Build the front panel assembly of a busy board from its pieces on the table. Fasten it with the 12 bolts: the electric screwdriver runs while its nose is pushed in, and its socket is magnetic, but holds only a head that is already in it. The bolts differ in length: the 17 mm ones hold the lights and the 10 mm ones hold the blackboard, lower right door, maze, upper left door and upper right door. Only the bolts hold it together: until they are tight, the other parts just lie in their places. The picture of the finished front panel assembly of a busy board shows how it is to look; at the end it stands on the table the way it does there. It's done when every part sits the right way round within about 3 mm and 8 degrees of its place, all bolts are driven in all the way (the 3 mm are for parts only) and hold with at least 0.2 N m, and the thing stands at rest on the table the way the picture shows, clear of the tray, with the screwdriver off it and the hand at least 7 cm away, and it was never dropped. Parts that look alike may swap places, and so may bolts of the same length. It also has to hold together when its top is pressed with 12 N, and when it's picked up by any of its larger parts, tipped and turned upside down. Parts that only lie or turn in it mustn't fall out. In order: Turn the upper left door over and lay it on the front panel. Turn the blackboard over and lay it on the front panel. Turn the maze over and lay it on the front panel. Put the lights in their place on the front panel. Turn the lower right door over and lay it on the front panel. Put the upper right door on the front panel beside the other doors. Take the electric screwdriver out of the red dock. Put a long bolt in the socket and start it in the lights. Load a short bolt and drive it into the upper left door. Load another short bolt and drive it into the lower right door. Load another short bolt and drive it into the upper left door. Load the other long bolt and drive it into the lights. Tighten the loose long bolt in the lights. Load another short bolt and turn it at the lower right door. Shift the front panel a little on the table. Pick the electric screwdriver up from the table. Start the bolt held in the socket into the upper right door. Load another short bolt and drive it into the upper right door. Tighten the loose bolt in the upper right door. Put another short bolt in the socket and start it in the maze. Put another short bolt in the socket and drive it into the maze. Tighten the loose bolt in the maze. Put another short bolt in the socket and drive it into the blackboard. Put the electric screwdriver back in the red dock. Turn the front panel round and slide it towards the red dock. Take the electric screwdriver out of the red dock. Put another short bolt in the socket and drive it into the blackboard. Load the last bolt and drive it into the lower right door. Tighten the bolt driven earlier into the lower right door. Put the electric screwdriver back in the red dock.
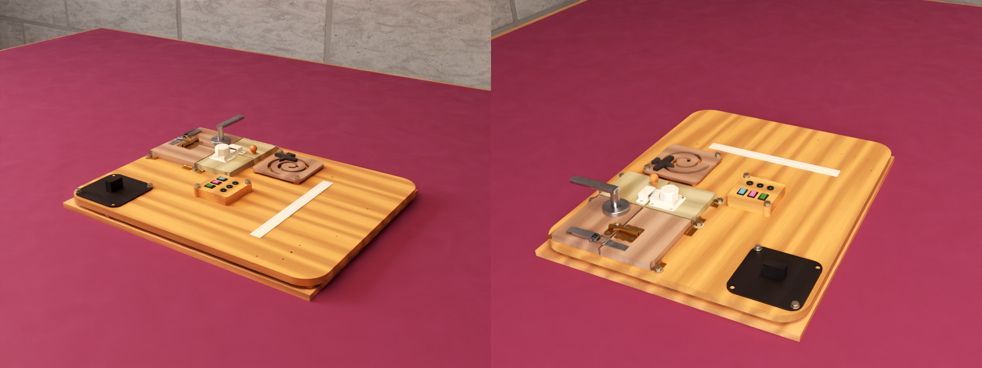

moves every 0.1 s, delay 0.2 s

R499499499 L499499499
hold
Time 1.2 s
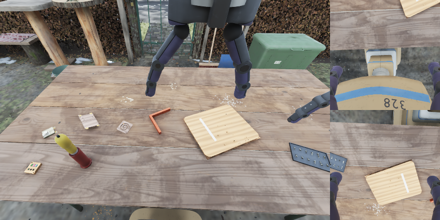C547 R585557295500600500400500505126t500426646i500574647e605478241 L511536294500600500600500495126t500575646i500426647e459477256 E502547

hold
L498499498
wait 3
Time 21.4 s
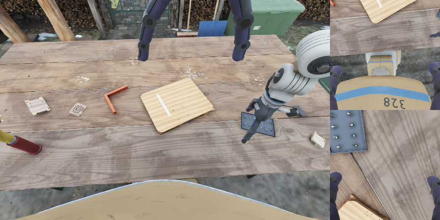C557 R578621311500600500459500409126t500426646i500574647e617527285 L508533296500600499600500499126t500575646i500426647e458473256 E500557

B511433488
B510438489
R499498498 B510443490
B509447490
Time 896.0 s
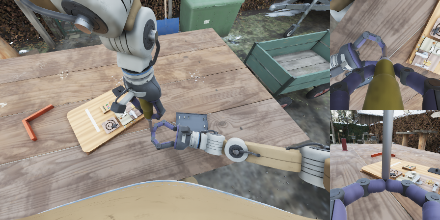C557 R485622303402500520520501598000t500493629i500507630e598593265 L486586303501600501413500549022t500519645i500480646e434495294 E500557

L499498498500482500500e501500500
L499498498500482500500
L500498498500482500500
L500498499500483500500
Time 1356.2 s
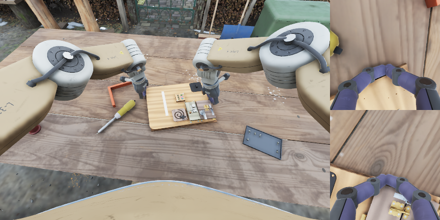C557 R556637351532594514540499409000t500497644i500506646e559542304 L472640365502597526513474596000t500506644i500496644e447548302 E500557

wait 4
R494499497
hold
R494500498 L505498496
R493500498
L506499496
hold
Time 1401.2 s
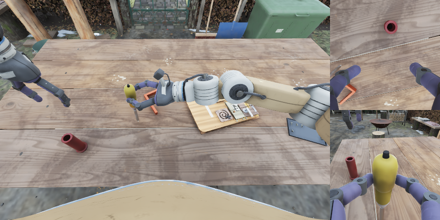C557 R472591323407532519520500598027t500477645i500521646e591568293 L416581310500600499402500521075t500546646i500455646e380497273 E500557

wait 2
L501493499
L501486499
R501498498 L507479500
L515475502i500501500e518480499
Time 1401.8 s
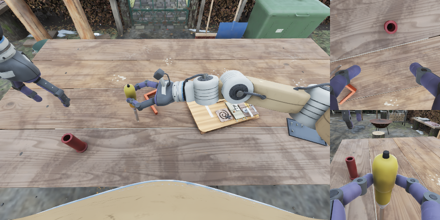C557 R472591323407532519520500598027t500477645i500521646e591568293 L416580310500600499402500521075t500546646i500455646e380497272 E500557

L527479505t500499500
L538486508t500498500
L546493510t500497500i500506500
L549497511t500492499i500512499e539493522
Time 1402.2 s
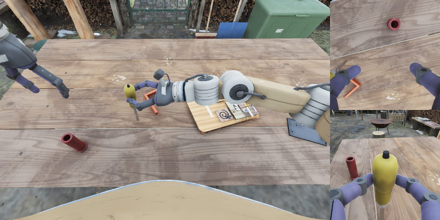C557 R472591323407532519520500598027t500477645i500521646e591568293 L422571312500600499402500521074t500546646i500455646e386490272 E500557

L550499511501499500500t500488499i500519498
L550499511t500501500i500498500
L550499511t500504500
L549499511t500502500i500493501
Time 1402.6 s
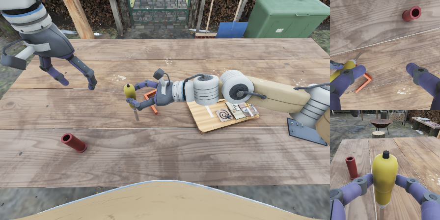C557 R472591323407532519520500598027t500477645i500521646e591568293 L442569317499600499402499520055t500538646i500466646e402486281 E500557

L544501510t500501500i500496500
L537504508
L525509505
L514514502e513507507
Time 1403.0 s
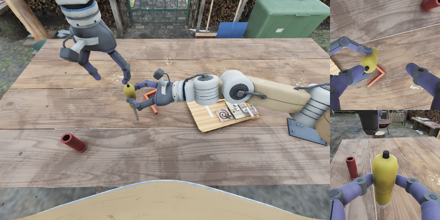C557 R472591323407532519520500598027t500477645i500521646e591568293 L462570322499600499402499520063t500540646i500461646e420488288 E500557

L505518500
L500519499
L499520499
L499519499
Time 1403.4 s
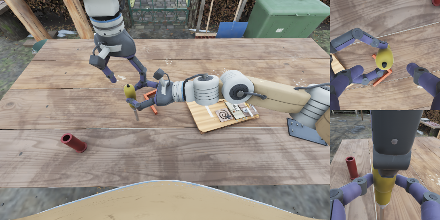C557 R472591323407532519520500598027t500477645i500521646e591568293 L470575324499600500402499520065t500541646i500459646e427491291 E500557

L500519498
L500519498
L499518498
L499517498
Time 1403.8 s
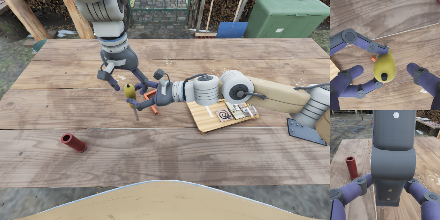C557 R472591323407532519520500598027t500477645i500521646e591568293 L470585324499600500402499520065t500541646i500459646e426496294 E500557

L500513498
L500508499
L499503499
hold
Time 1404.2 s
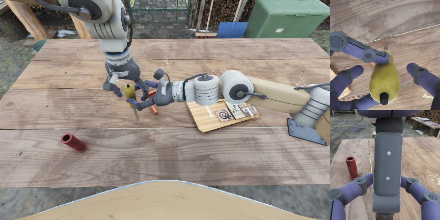C557 R472591323407532519520500598027t500477645i500521646e591568293 L470592323499600500402499520065t500541646i500459646e426500297 E500557

hold
hold
hold
Ri500456473
hold
